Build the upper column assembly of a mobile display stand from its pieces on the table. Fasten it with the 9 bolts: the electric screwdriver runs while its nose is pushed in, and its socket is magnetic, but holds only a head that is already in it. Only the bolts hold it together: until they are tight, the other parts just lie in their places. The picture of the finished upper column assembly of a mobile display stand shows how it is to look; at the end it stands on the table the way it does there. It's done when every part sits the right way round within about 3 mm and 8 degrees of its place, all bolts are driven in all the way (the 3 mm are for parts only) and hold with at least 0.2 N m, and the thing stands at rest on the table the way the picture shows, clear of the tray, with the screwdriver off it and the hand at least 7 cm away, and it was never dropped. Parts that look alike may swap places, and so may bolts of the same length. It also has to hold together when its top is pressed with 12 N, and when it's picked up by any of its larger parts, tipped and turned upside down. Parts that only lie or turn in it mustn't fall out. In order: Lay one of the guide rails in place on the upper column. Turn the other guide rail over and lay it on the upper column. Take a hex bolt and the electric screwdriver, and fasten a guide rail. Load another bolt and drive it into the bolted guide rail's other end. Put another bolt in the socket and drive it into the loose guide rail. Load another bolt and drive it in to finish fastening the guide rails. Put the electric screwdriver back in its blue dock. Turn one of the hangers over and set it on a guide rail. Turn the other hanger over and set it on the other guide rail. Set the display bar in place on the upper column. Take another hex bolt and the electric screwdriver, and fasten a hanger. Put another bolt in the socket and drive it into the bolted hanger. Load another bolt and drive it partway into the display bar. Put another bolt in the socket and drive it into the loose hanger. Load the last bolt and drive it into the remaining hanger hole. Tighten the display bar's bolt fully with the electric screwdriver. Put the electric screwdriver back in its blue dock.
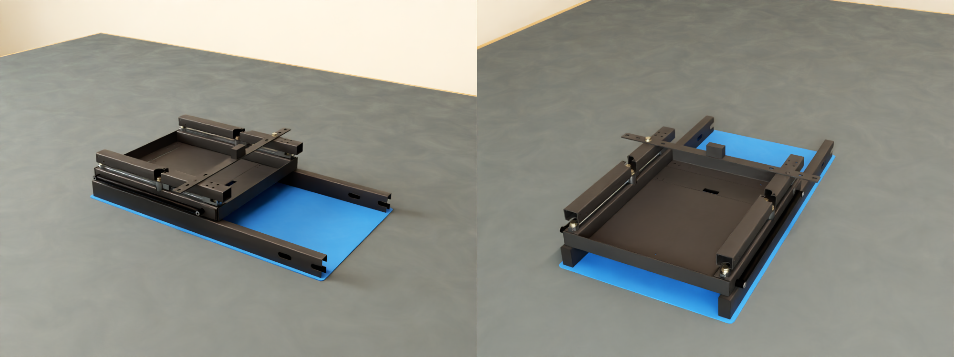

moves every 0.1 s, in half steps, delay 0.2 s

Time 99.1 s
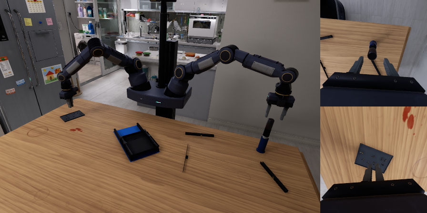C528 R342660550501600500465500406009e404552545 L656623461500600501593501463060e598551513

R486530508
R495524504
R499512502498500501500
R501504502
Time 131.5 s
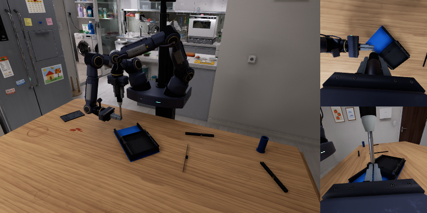C528 R445651498592510463463499407002e402570537 L444615499501600500593500463032e516530517

L504506501
L504508501
L505508503
L505508503
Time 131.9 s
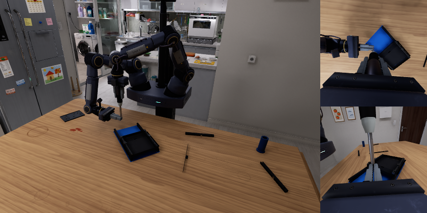C528 R445652498592510463463499407003e402570537 L444616499500600500593500463032e516530517

L504508501
hold
hold
hold
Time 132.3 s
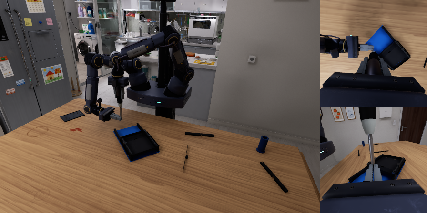C528 R445652498592511463463499407002e402570537 L445617499500600500593500463032e516530517

hold
L503500503
L503496503
hold
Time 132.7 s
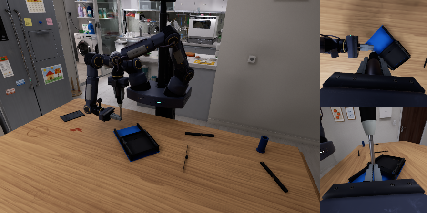C528 R445652498592510463463499407003e402570537 L445617498500600500593500463032e516530517

hold
hold
hold
L503500503
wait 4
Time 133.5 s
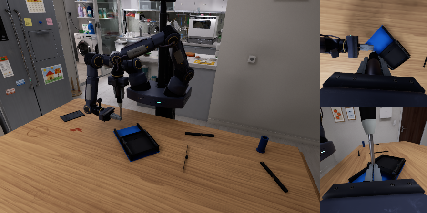C528 R445652498593510463463499407002e402570537 L445617499500600500593500463032e516530517

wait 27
R502498499499500498514
R502498499499500498511
hold
hold
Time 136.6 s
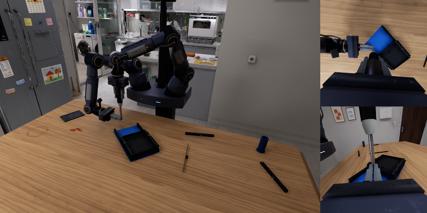C528 R445652498593509464463499407002e402570537 L445617499500600499593500463032e516530517

hold
hold
R499496504 L501496498
R489496507 L504494491
R475496513501500502500 L508492477
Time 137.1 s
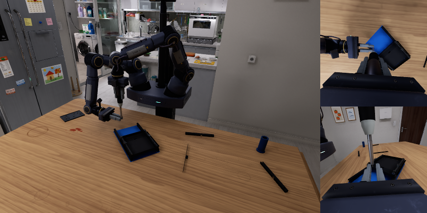C528 R445652498593509463463499407013e402570537 L445617499501600501593500463032e516530517

R456496520503502503500 L516492458
R441498527510504506496 L520494438
R429504534522508511500 L524500421
R419510539531510516500 L525504408
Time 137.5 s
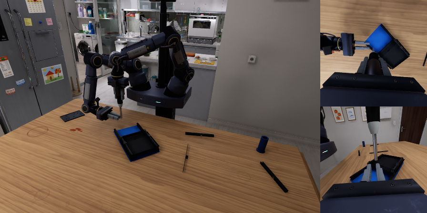C528 R438651501592511463462500407013e399569540 L446616492501600501593500463032e518532514

R413518545542514524500e504462515 L529508403
R407522548549518528500 L531512400
R408518550551518527500 L533512400
R405516553552518529500 L532512398
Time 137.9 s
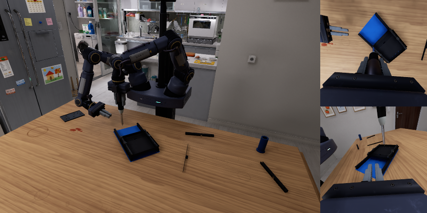C528 R421654509586532460454517413008e399561544 L451618473500600501593500463032e519538507

R407518553552518529500e522476496 L529512403
R405518555550520530500 L528514405
R407516555545524529500 L525518416
R403512556542528532500 L522520430
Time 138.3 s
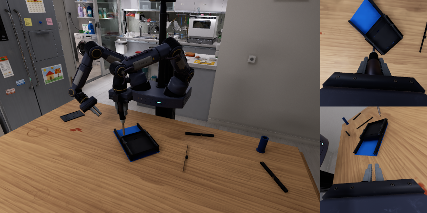C528 R403658519573559466439534428008e401556545 L456620455500600501593500463032e518545501

R401514556538532533500e518494489 L518526452
R403514554535536536500 L513526472
R405516553533538537500 L508522485
R405514553531538537500 L506510492
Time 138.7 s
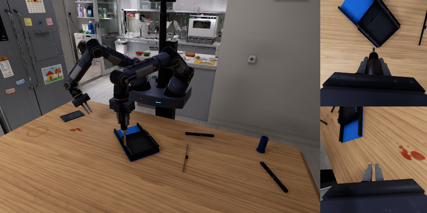C528 R383661530552581475420537453008e404553545 L460625440500600501593500463032e516555495

R401512556531538537500e512520476 L504504499
R403512554530536535500
R412514549528534534500
R429522542523528529500 L502496501
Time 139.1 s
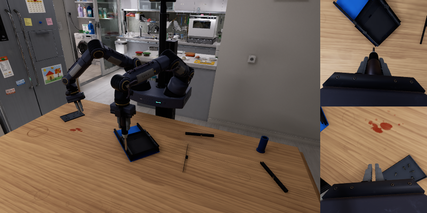C528 R362664541523596485403521485008e406555542 L461629437500600500593500463032e516557494

R452530530516520520500
R474534520510510512500
R492530508504504505500
R501520502
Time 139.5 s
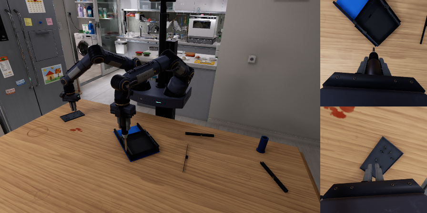C528 R346670550502600499400502508008e406564537 L461629437500600500593500463032e515557494

R504510501
hold
hold
hold
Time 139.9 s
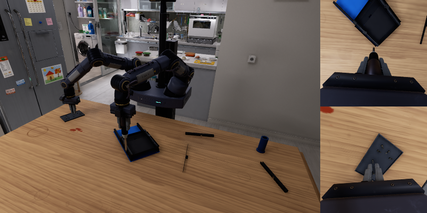C528 R346674550500600500400500509008e405565536 L461629437500600500593500463032e515557494

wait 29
L505498503
L513498503
L524500504
L533504506
L533508507
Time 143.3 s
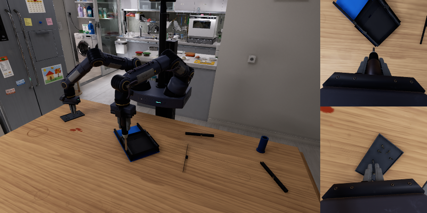C528 R346674550500600500400500509008e405565536 L463629437500600500593500463032e517556494

L524510506
L514512505
L505510503
L503506503
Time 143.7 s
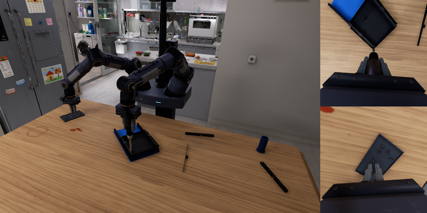C528 R346674550500600500400500509008e405565536 L468631438500600500593500463032e521554493

L502502501
L502500501
L502500501
L503500503
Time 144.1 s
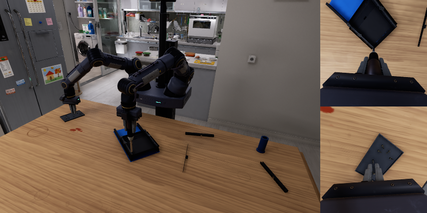C528 R346674550500600500400500509008e405565536 L468633438500600500593500463032e521554493

L503500503
hold
L502502501
hold
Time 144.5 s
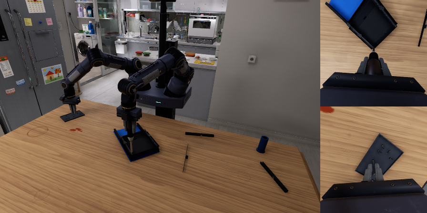C528 R346674550500600500400500509008e405565536 L468634439500600500593500463032e522554493

hold
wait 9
L501500502
L501498502
L501496502
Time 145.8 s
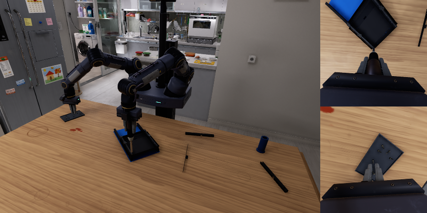C528 R346674550500600500400500509008e405565536 L468634438500600500593500463032e521554493

L502494501
L502492501
hold
hold
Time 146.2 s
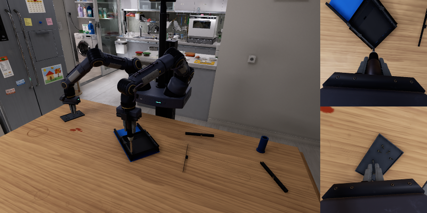C528 R346674550500600500400500509008e405565536 L468634438500600500593500463032e521554493

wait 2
L503496503
hold
L502496501
hold
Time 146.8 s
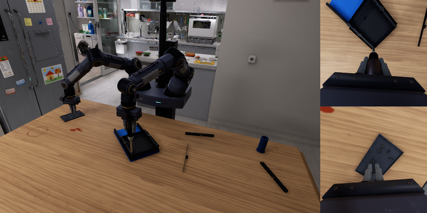C528 R346674550500600500400500509008e405565536 L468633439500600500593500463032e521554493

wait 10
L501498502
L502500501
L502502501
hold
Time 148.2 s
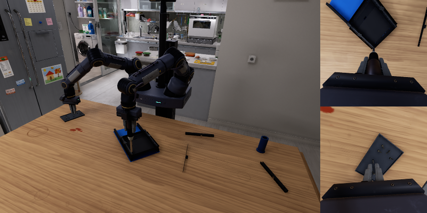C528 R346674550500600500400500509008e405565536 L468633438500600500593500463032e521554493

L502500501
hold
hold
L501498502
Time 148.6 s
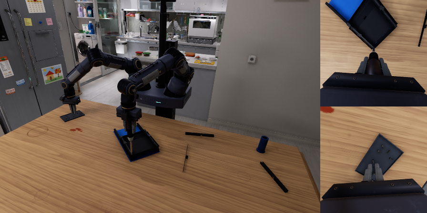C528 R346674550500600500400500509008e405565536 L468634438500600500593500463032e521554493

hold
hold
hold
hold
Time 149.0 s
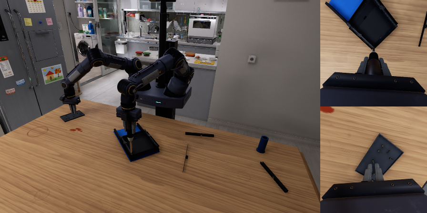C528 R346674550500600500400500509008e405565536 L468634438500600500593500463032e521555493

hold
L502496501
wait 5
L502498501
hold
L502500501
L503500503
L503500503
L504500501
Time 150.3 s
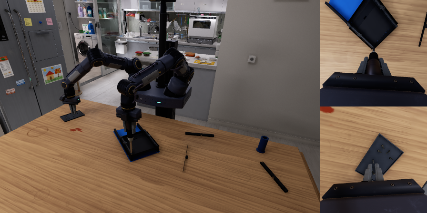C528 R346674550500600500400500509008e405565536 L468635438500600500593500463032e521555493

L504500501
L502500501
L503500503
hold
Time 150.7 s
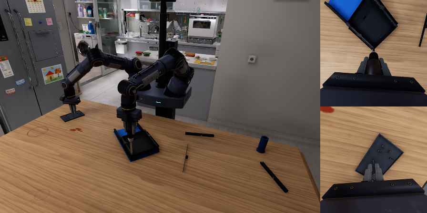C528 R346674550500600500400500509008e405565536 L468635438500600500593500463032e521555493

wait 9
L502502501
L502504501
hold
L503504503
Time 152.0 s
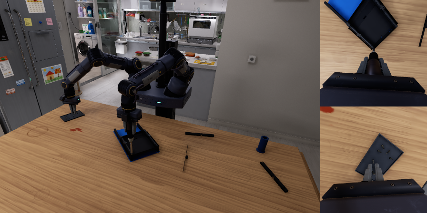C528 R346674550500600500400500509008e405565536 L468635439500600500593500463032e521555493

L503506503
hold
hold
L502506501
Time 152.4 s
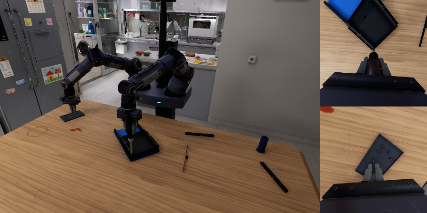C528 R346674550500600500400500509008e405565536 L468636439500600500593500463032e521555493

hold
L502506501
hold
hold
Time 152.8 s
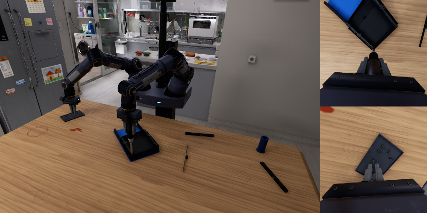C528 R346674550500600500400500509008e405565536 L468636439500600500593500463032e521555493

L503506503
hold
hold
hold
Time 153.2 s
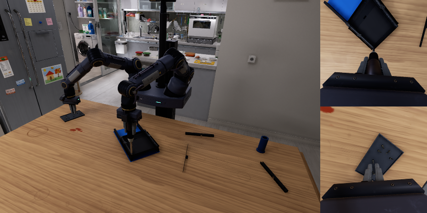C528 R346674550500600500400500509008e405565536 L468636439500600500593500463032e521555493

hold
hold
hold
Le483500507
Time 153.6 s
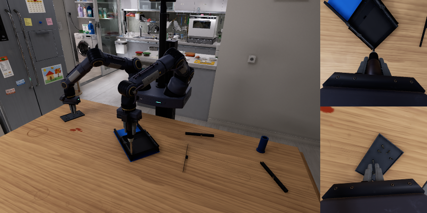C528 R346674550500600500400500509008e405565536 L468636439500600500593500463032e521555493

hold
L502506501
hold
R502498499
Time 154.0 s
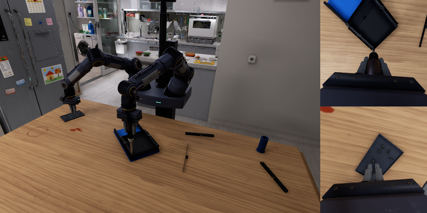C528 R346674550500600500400500509008e405566536 L468636439500600500593500463032e520554494

hold
hold
hold
hold
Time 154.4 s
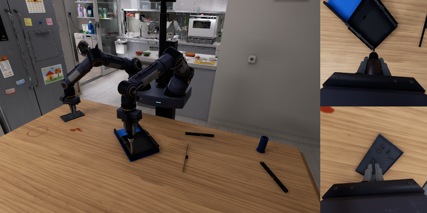C528 R346674550500600500400500509008e405566536 L468636439500600500593500463032e519554494

hold
hold
hold
hold
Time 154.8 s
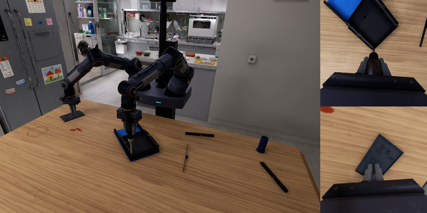C528 R346674550500600500400500509008e405566536 L468636439500600500593500463032e520554494

L503506503
hold
hold
L505508503
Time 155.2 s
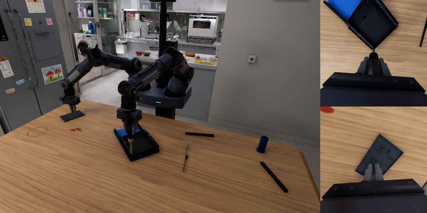C528 R346674550500600500400500509008e405566536 L468636439500600500593500463032e520554494

hold
hold
L503506503
hold
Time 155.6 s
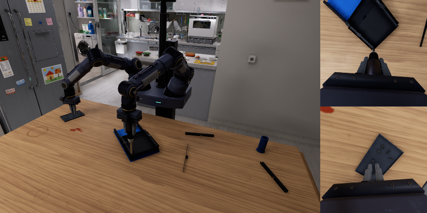C528 R346674550500600500400500509008e405566536 L468637439500600500593500463032e520554494

hold
hold
L505508503
hold
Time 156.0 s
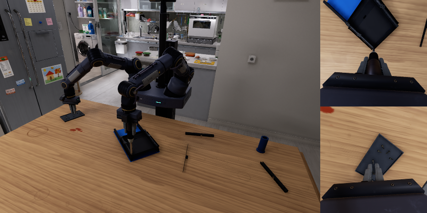C528 R346674550500600500400500509008e405566536 L468637439500600500593500463032e520554494

hold
L503506503
hold
hold
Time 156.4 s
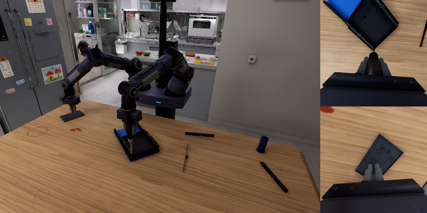C528 R346674550500600500400500509008e405566536 L468637439500600500593500463032e520554494

hold
L505508503
hold
hold
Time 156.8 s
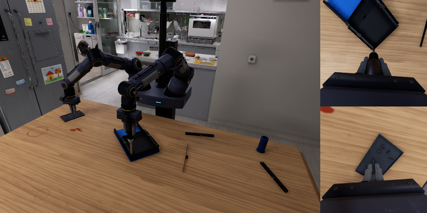C528 R346674550500600500400500509008e405566536 L468637439500600500593500463032e519554494

L503506503
hold
hold
hold
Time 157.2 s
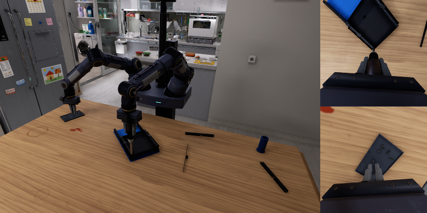C528 R346674550500600500400500509008e405566536 L468637439500600500593500463032e520554494

hold
hold
hold
hold
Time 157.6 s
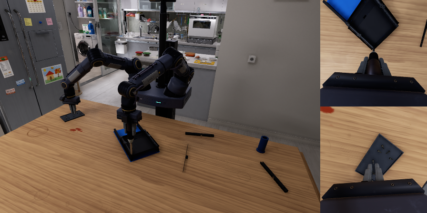C528 R346674550500600500400500509008e405566536 L468637439500600500593500463032e519554494

L505508503
hold
hold
L503506503
